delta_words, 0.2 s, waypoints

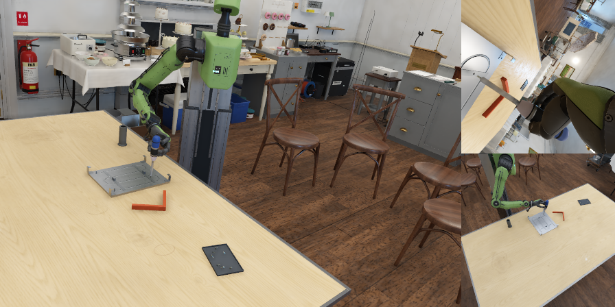R -216 739 1596, -23 14 -96, 97 13 -21, 26, tips 16 28 124, 24 69 125, 7 69 125, -10 43 56. Base. Camera 1657, 6 40 91, 99 -15 0

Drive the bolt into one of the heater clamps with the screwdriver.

R left 1 down 1 close 15t501525491i498485496m499488495r500499501 B500500500
